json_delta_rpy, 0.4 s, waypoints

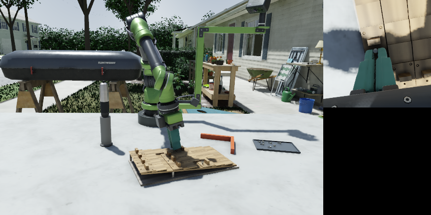R 411 71 48, -7 19 -98, 95 32 0, 6. Camera 1157 4 359, -97 2 -24, 2 100 1

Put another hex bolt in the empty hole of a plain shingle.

{"arm": {"position": {"x": 0.6, "y": -0.9, "z": -8.4}, "rotation": {"roll": 0.0, "pitch": -0.1, "yaw": 0.0}, "grip": 0.06}}
